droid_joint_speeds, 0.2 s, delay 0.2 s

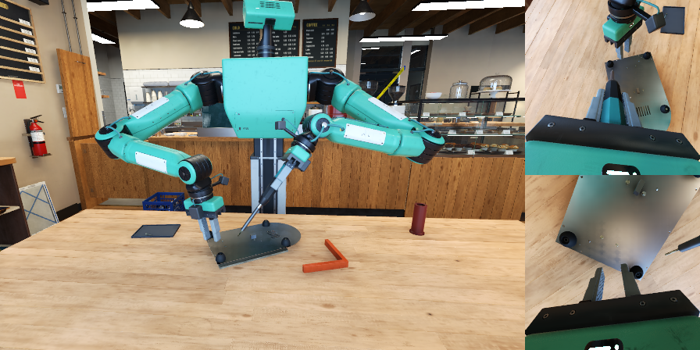R joints 54 40 -82 107 -114 76 88, 479 -132 75, -6 15 -99, 39 91 11, 29. L joints 45 45 -65 131 53 -64 -8, 447 54 227, 26 -57 -78, -97 -16 -21, 28. Torso joints 725. Base. Camera 1146 82 431, -97 -9 -24, -9 100 -1

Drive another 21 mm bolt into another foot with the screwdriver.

[0.10, 0.27, -0.18, 0.17, 0.02, -0.10, -1.41, 0.74, 0.40, -0.56, -0.15, -0.41, 0.21, -0.65, 0.14, 1.00, -0.001, 0.000, 0.000, 0.00]
